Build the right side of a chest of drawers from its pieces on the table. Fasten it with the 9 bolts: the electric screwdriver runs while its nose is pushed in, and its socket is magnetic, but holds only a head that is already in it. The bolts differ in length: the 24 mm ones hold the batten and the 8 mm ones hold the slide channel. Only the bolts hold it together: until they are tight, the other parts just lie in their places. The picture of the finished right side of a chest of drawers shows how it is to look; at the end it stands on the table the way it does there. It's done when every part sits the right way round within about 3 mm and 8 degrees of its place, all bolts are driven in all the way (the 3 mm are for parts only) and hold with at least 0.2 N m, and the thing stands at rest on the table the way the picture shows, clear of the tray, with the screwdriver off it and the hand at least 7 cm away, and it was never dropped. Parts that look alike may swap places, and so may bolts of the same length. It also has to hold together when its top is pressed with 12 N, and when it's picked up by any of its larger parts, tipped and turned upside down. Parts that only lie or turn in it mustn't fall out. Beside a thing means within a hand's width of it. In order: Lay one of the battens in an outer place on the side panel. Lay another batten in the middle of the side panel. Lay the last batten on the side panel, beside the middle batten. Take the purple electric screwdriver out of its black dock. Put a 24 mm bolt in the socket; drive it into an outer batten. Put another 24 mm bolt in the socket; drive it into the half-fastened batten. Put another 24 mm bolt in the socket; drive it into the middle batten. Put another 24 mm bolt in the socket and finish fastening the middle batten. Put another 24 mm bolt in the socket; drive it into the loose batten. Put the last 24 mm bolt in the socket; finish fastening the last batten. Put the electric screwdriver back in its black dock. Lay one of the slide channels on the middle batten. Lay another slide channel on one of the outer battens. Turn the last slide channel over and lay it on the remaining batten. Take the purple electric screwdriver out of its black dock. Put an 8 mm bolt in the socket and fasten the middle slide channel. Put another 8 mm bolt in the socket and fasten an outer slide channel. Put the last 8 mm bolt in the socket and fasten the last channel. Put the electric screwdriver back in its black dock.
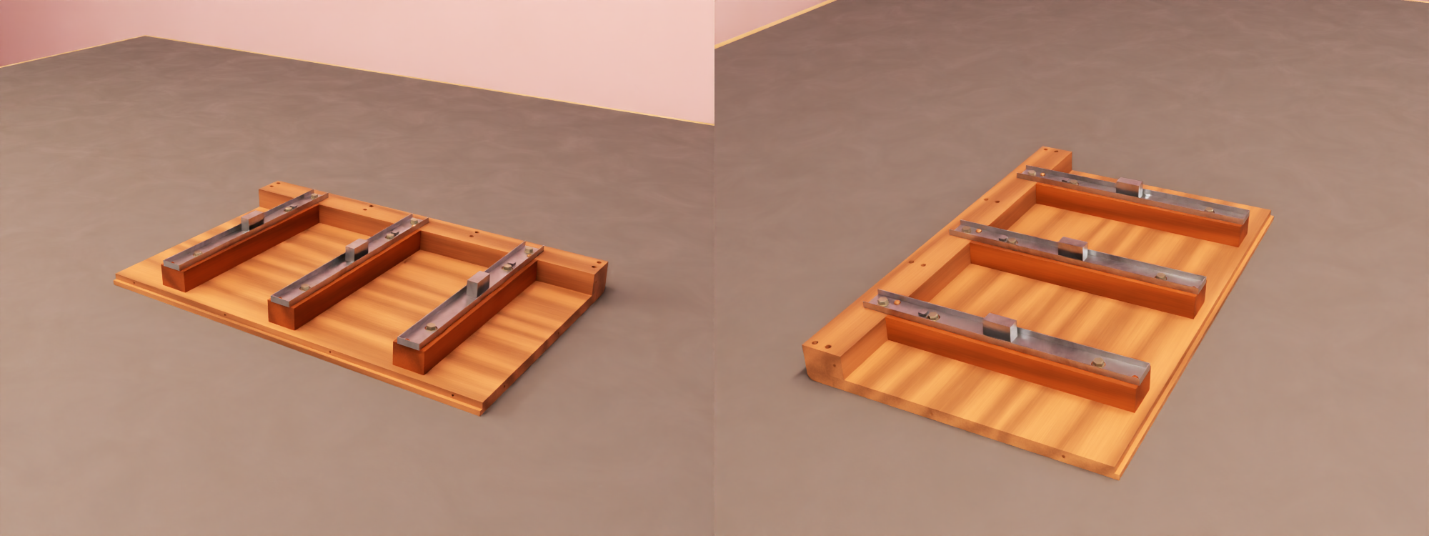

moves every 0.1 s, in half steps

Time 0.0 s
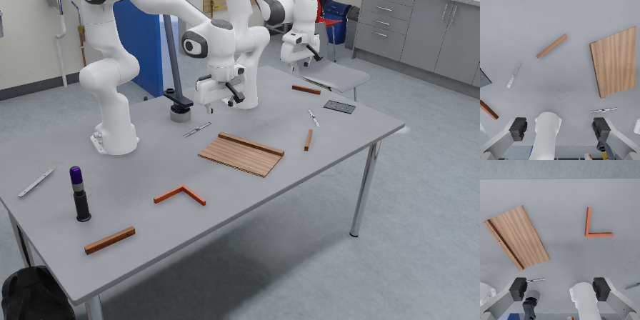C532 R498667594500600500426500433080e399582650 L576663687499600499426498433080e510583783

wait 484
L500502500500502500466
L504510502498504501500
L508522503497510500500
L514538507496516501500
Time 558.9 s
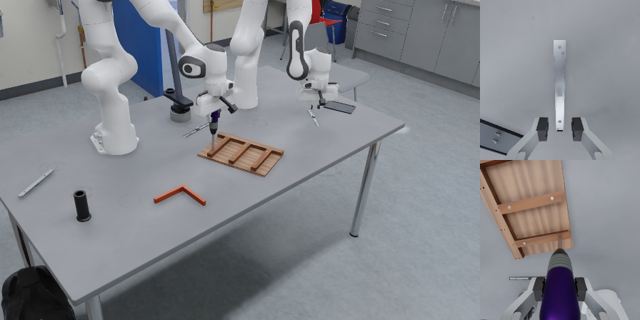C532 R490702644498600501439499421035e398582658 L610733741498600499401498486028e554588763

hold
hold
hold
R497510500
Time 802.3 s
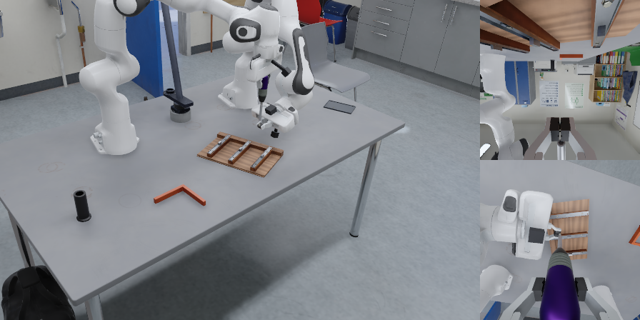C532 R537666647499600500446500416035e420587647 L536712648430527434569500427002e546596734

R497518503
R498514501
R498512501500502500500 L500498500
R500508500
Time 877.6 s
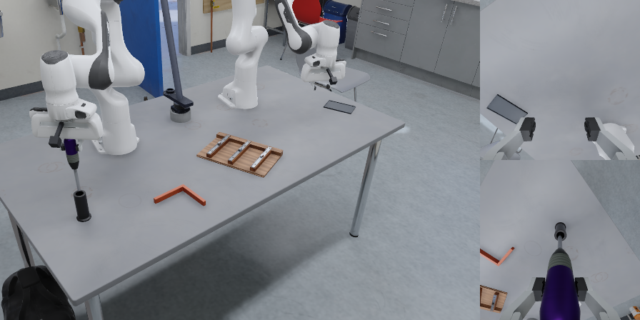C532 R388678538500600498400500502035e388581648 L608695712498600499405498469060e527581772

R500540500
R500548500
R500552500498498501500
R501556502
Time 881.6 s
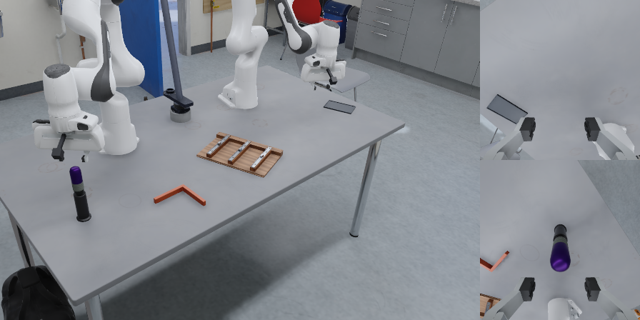C532 R387688538500600498400500501060e388582643 L608695712498600499405498469060e527581772

hold
hold
hold
hold
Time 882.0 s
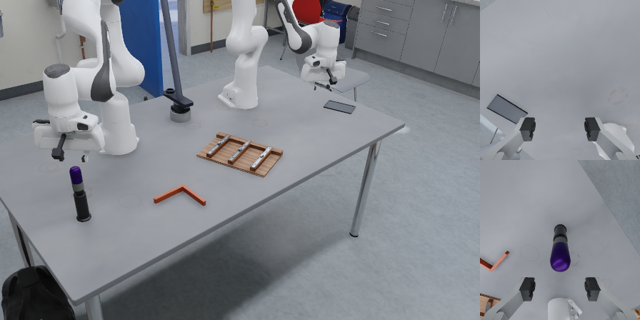C532 R387688538500600498400500501060e388582643 L608695712498600499405498469060e527581772

done
